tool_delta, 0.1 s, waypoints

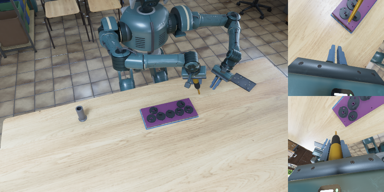R 275 793 760, 33 91 26, -93 28 23, 30. L 414 927 848, -38 88 -30, -68 -4 73, 8. Base. Camera 1031, 1 77 64, 100 -1 0

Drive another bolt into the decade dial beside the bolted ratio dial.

R520545475490511497470 L433483480503484475501 B500500500
